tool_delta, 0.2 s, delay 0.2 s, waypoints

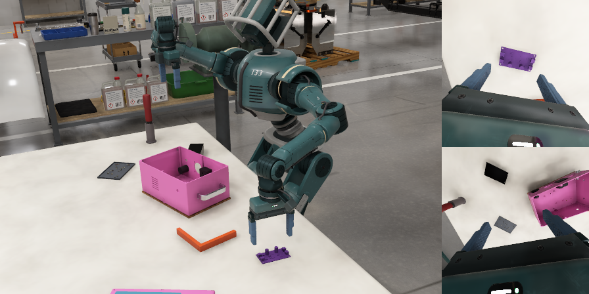R -211 477 1844, 1 100 0, 51 0 -86, 110. L 104 772 1229, 0 100 0, -94 0 -33, 98. Base. Camera 833, -2 38 93, 100 5 0

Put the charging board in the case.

R500500499 L500499500500499500500 B500500500
